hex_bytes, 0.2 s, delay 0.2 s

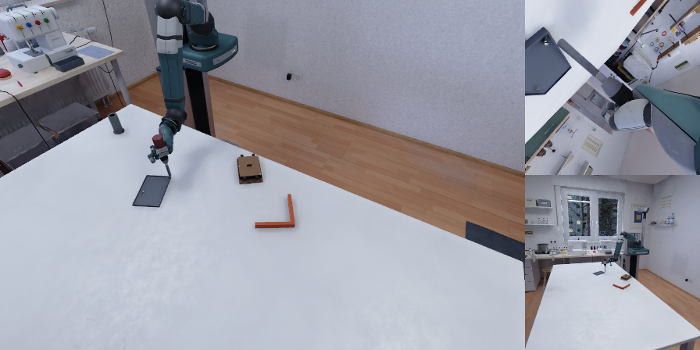R -385 631 703, -69 2 -72, 72 -6 -69, 0, tips 35 65 102, 20 40 65, 5 40 64. Base. Camera 780, 1 71 70, 100 -2 0

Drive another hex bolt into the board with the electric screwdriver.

85A7EA8E486C97E7DBFFF800800800800800800800800800800800800
